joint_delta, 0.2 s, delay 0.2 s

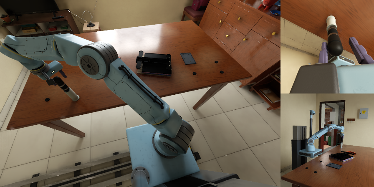R joints -41 49 29 55 -50 94 -9, 450 522 189, 0 2 -100, 70 -71 -1, 52. Torso joints 410. Base. Camera 7 168 624, 52 -13 -84, -24 -97 0

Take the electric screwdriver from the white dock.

R508509503539515442533500 B500500500
